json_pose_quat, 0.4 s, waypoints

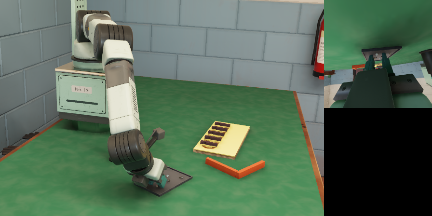R 348 -419 23, 17 69 -71, -97 24 0, 24. Camera 577 -1385 552, -21 93 -31, 97 24 4
{"arm": {"position": [0.348, -0.419, 0.023], "rotation": [0.301, -0.571, 0.726, 0.237], "gripper": 0.024}}

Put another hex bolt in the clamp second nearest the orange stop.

{"arm": {"position": [0.349, -0.419, 0.023], "gripper": 0.017}}
